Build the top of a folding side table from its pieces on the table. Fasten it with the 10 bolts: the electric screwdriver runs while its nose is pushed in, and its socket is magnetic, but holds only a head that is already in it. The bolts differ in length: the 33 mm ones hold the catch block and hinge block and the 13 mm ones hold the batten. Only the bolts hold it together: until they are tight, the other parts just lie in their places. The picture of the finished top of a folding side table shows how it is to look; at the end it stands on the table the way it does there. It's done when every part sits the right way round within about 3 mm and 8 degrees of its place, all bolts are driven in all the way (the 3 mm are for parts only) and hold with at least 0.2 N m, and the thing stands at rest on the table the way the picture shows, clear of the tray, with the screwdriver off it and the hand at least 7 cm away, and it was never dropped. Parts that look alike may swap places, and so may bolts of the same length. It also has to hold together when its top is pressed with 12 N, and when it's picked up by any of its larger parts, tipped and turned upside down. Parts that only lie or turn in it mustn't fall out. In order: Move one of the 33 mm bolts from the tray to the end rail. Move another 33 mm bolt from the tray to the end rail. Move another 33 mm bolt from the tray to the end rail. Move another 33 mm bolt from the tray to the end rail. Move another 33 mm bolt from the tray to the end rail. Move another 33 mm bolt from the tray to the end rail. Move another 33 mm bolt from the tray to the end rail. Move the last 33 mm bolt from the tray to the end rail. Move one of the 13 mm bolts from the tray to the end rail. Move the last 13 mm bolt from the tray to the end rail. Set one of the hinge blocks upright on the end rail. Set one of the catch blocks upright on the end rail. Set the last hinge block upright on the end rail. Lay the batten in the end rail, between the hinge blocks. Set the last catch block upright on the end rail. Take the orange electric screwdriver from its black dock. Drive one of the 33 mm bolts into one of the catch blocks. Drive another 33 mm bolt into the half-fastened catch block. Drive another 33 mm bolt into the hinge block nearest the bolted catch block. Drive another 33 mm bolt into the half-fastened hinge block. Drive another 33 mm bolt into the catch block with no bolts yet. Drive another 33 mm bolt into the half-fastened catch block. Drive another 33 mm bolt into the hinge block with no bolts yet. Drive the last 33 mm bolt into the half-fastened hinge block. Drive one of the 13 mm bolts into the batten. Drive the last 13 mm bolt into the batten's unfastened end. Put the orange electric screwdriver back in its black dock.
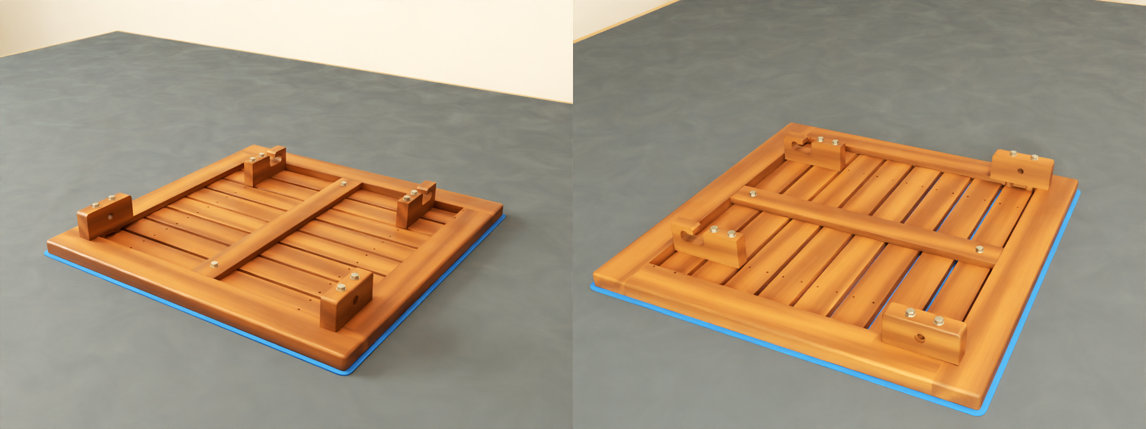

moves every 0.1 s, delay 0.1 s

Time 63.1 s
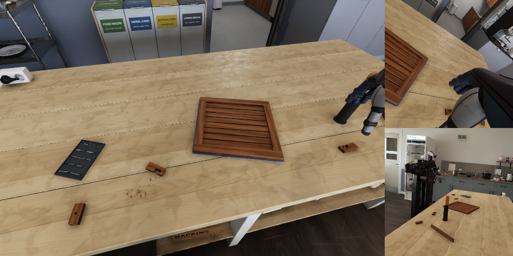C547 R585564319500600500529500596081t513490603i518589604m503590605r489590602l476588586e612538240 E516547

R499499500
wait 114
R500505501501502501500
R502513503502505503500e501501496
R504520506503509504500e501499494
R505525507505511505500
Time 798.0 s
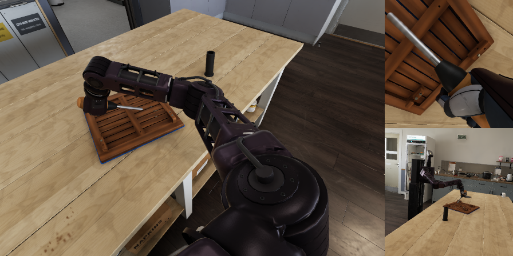C550 R418606367442543569497584446000t531551588i516530568m504525565r493521562l482523563e505576334 E449550

R504526505507502492500
R502523502505501495500
R502518500502501497500
R501509499
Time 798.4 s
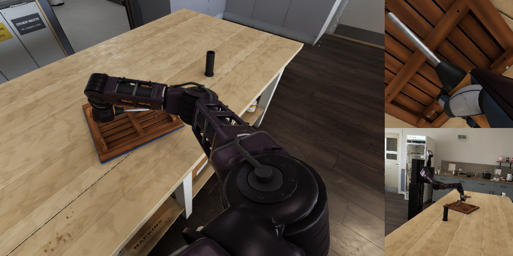C550 R420617370448541575507589455000t531551588i516530568m505525565r493521562l482523563e502579332 E449550

R500502498500500499500m499514482
hold
hold
hold
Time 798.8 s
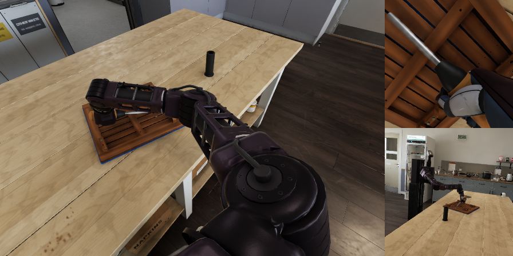C550 R420620370449542575508589456000t531551588i516530568m505525565r493521562l482523563e502580332 E449550

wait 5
Rr498513481
hold
hold
R501499499
R502501499499499501500
R502503499
R502503499
R502502500
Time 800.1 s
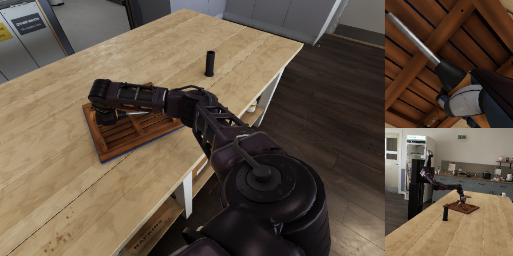C550 R420621370448542575507589455000t531551588i516530568m505525565r493521562l482523563e503581332 E449550

R504501501
R505500501500500500500
R506500502500500500500i501507476
R507500503500500499500i501506475
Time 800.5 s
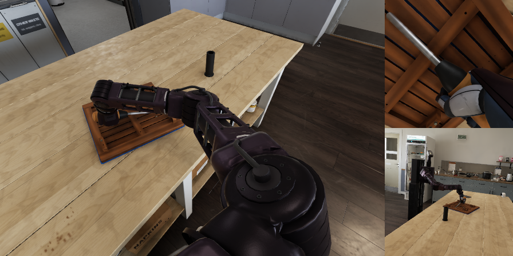C550 R422622371448542575508589456000t531551588i516530567m504525565r493521562l482523563e504581332 E449550

R507500503i500507476
R506500502500500500500i500507475
R504499501i500507476
R504499500i500507475
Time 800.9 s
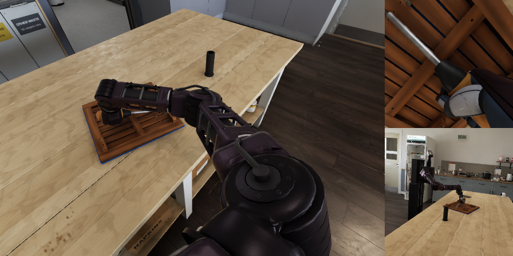C550 R424622373449542575509589456000t531551588i517530567m504525565r493521562l482523563e506581333 E449550

Ri500507476
Ri500507475
Ri500507476
Ri500507475
R503500501i500507476
Ri500507475m500514482
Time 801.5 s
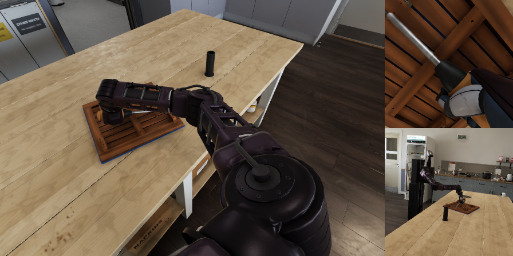C550 R425622373449542575509589456000t530551588i516530567m504525565r493521562l482523563e506581333 E449550

R504500501i500507476
R504499501i500507475
R504499501i500507476r499513481
R505500501i500506475
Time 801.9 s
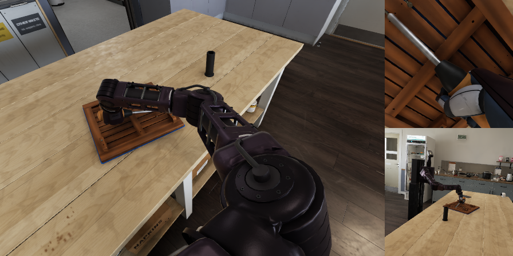C550 R425622373449542575509589456000t530551588i516530567m505525565r493521562l482523563e507581333 E449550

R505500502i500507476
Ri500506475
Ri500507476
Ri500507475
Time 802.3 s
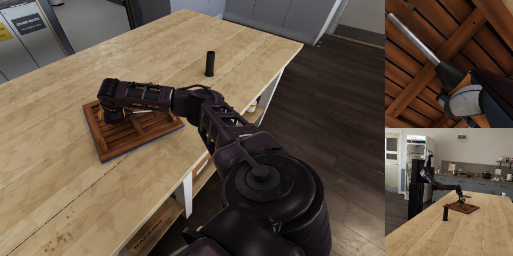C550 R425622374449542575509589456000t530551588i516530567m505525565r493521562l482523563e507580333 E449550

R504500501i500507476
Ri500507475
Ri500507476
Ri500506475
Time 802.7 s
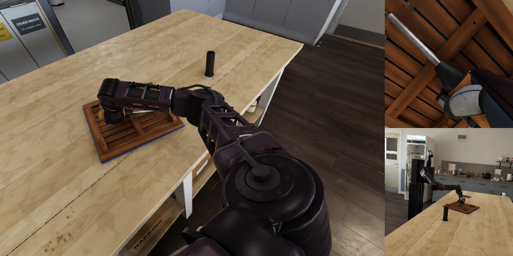C550 R426622374449542575509589456000t530551588i516530567m505525565r493521562l482523563e507580333 E449550

Ri500507476
Ri500507475
Ri500507476
Ri500507475
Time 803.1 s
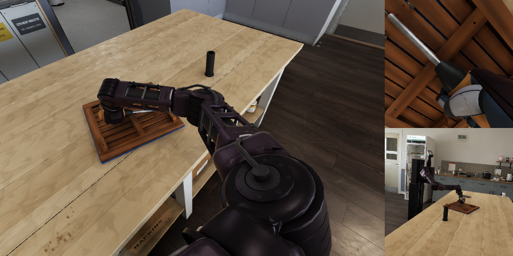C550 R426622374449542575509589456000t530551588i516530567m505525565r493521562l482523563e507580333 E449550

Ri500507476
Ri500507475
Ri500507476
Ri500507475
